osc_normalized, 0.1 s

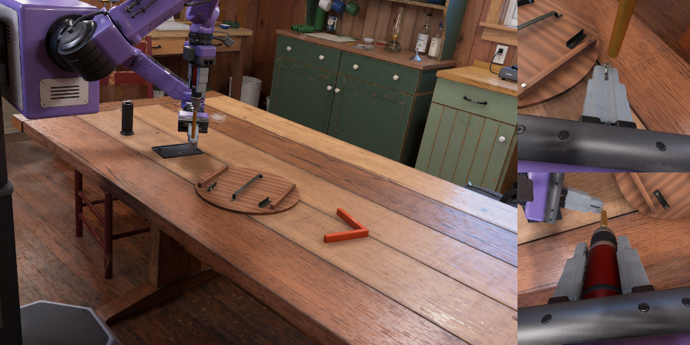R 472 -59 270, 0 0 -100, 0 -100 0, 31. L 484 -43 89, -48 -79 -38, -86 52 0, 2. Base. Camera -372 -1288 639, 62 68 -38, 76 -63 12

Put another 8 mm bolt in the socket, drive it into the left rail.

[0.000, 0.000, 0.000, 0.000, 0.000, 0.000, 1.00, -0.007, -0.006, 0.008, 0.000, 0.000, 0.000, 0.93, 0.000, 0.000, 0.000]
